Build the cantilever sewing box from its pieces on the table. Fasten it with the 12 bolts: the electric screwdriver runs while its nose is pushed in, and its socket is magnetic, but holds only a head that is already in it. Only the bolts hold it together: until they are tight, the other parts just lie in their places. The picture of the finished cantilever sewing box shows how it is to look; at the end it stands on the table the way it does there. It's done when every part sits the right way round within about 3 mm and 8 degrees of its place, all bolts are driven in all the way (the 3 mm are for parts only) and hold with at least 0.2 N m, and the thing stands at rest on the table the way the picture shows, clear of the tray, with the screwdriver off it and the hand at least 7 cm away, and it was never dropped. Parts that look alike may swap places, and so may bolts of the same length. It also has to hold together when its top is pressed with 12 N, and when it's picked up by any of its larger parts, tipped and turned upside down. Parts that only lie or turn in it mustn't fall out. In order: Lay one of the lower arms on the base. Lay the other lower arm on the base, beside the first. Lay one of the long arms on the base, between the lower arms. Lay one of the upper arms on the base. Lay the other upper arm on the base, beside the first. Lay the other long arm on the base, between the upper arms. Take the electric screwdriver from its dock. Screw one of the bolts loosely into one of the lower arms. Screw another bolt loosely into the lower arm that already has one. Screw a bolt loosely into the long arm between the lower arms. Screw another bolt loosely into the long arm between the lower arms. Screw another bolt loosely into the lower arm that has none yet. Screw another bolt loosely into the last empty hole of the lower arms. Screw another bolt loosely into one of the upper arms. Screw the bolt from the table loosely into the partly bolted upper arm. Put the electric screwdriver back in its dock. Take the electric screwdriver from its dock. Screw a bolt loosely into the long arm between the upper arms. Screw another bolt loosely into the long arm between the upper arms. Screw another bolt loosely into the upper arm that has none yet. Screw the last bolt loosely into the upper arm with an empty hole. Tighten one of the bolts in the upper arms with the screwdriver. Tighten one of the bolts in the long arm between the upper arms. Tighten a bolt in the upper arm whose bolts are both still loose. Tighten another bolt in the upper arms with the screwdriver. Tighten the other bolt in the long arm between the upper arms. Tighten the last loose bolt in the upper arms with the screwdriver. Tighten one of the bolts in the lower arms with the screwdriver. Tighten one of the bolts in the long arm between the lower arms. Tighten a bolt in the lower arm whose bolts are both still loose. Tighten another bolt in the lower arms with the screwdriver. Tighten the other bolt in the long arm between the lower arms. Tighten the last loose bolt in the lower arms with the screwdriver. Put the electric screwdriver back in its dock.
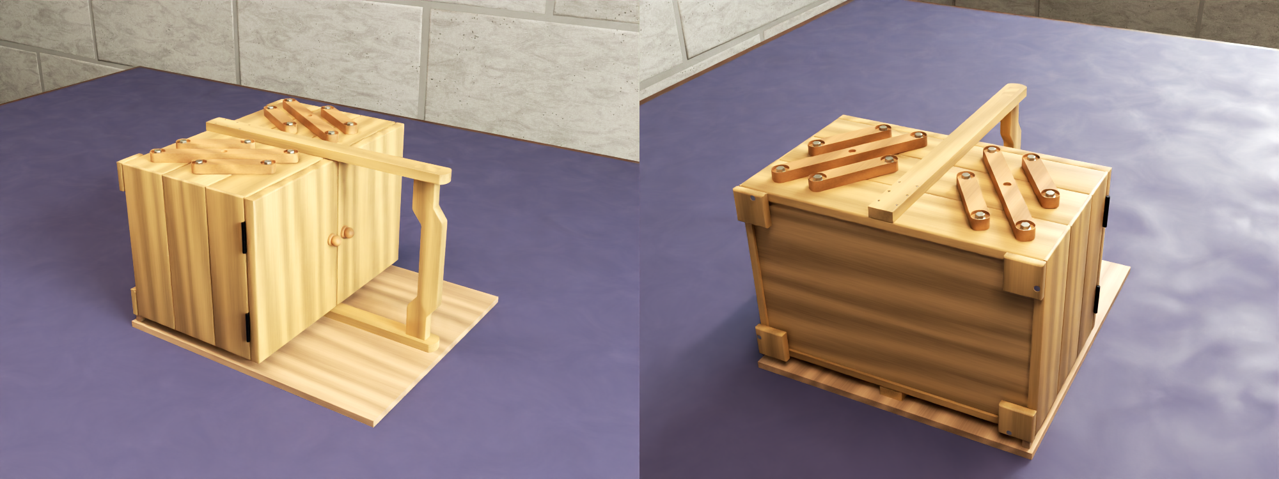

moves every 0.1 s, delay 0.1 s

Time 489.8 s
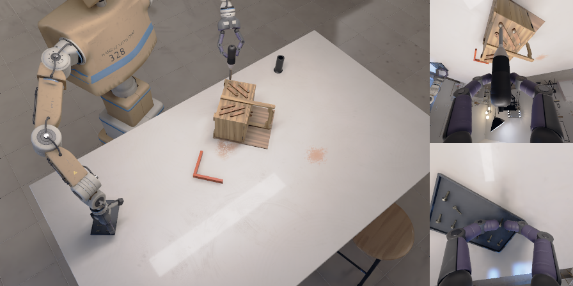C557 R395842372503600494546493411007t500488630i500512630e360745408 L518758526513578439598501521028t500522645i500477646e496706622

R499502501
R500502501
R499498501
hold
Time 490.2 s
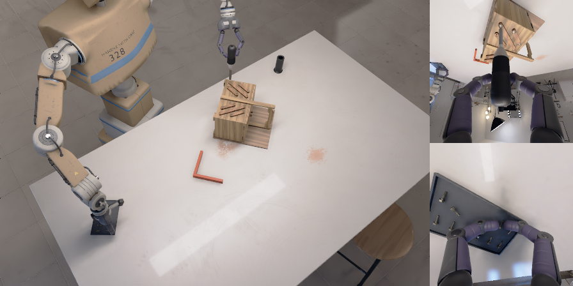C557 R394843372503600494546493411007t500488630i500512630e360745409 L518758526513578439598501521028t500522645i500477646e496706622

hold
hold
R500498502
hold
hold
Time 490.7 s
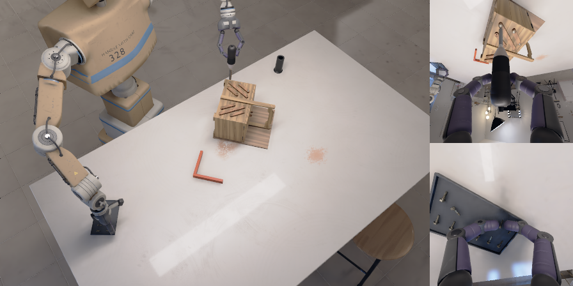C557 R395843372503600494546493411007t500488630i500512630e360745408 L518758526512578439598501521028t500522645i500477646e496706622

hold
R499501501
R499503501t500505500i500496500
Ri500495500
hold
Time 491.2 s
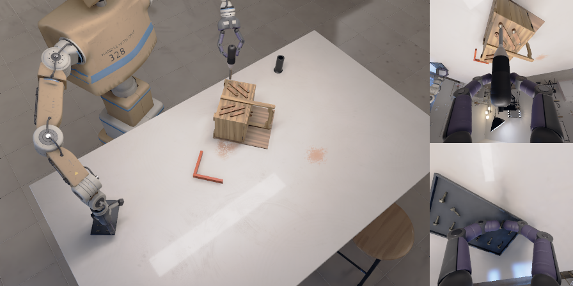C557 R395843373503600494546493411002t500491629i500510630e361746409 L518758526513578439598501521028t500522645i500477646e496706622

Rt500502501i500496500
Rt500498501i500499500
Rt500500499i500496498
R499502501
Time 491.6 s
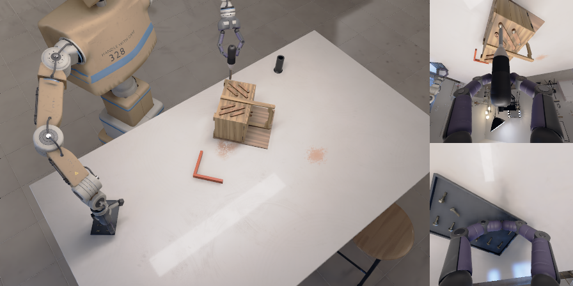C557 R395843372503600494546493411000t500493629i500507630e361746409 L518759526512578439598501521028t500522645i500477646e496706621

Rt500501500i500496498
R499500502
R499496502t500502501
R499491501t500502500i500495498
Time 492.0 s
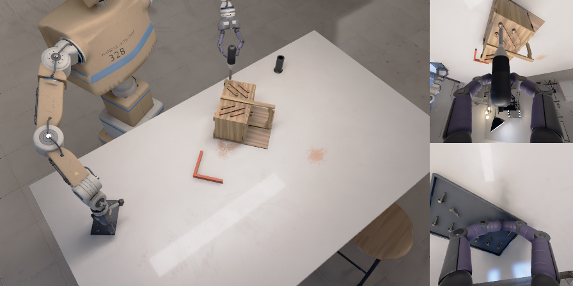C557 R395843373503600494546493411000t500493628i500507629e361746409 L518759526512578439598501521028t500522645i500477646e496706621

R499488501t500503498i500495497
R499487501t500504498i500493497
R499490502t500505497i500493496
Ri500492496
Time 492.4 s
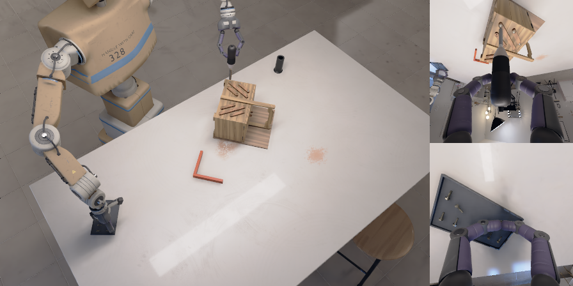C557 R395839372503600494546493411000t500493629i500506630e359744408 L518758526513578439598501521028t500522645i500477646e496706622

Rt500506496
hold
Rt500506497
Rt500504498i500494497
Rt500502499i500496499
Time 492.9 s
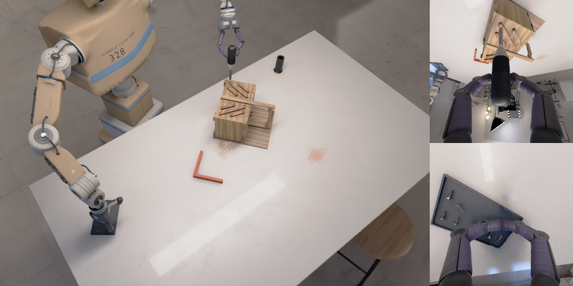C557 R395839372503600494546493411000t500493630i500506630e358743408 L518758526513578439598501521028t500522645i500477646e496706622

Ri500496498
hold
Rt500503498
hold
R500496501 L499497502
R500490501 L499493501i500541477
R502482505500496498500t500503498 L497490499
R508475514502488494500 L492487493
